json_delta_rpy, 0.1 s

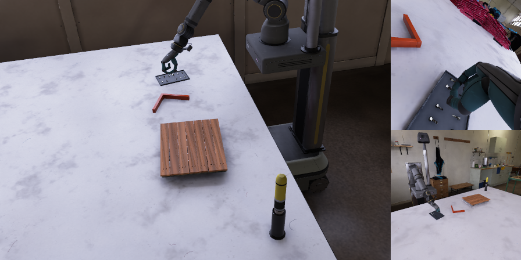R 578 16 793, -3 21 -98, 99 11 0, 0, tips 15 33 90, 16 43 92, 5 38 53. Base. Camera 712 1849 1802, -10 -80 -59, -98 17 -6

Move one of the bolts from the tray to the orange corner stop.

{"arm": {"position": {"x": 0.0, "y": 0.2, "z": 3.8}, "rotation": {"roll": 0.2, "pitch": -0.1, "yaw": 0.0}}}
